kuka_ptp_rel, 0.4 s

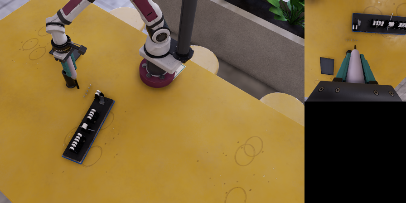R joints 33 19 108 -17 61 25, 312 -205 939, 1 -1 -100, 96 27 1, 29. Camera 673 495 1875, -41 -32 -85, -62 79 0

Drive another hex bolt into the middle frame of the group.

PTP_REL {A1 5.19, A2 -3.39, A3 10.28, A4 2.34, A5 -8.94, A6 -1.53}
GRIP(0.0)
